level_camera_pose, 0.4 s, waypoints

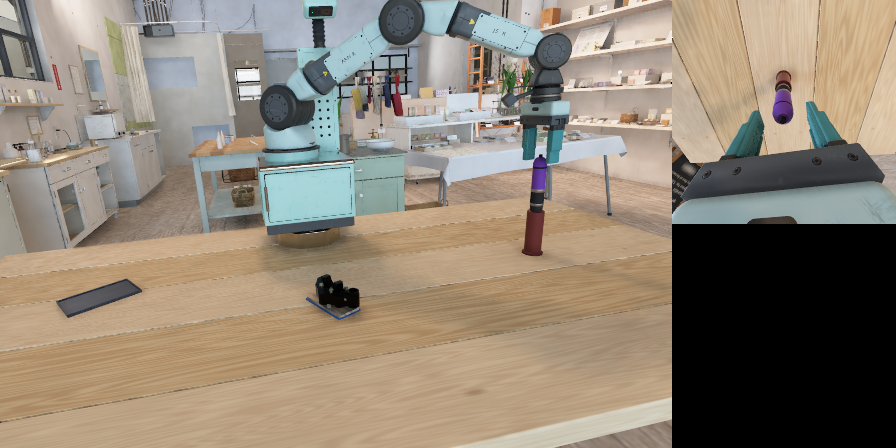R 468 152 946, 1 100 0, -32 0 95, 60. Camera 392, -2 29 96, 100 6 0
R617538486501600500468500595060

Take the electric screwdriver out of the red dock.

R617553486
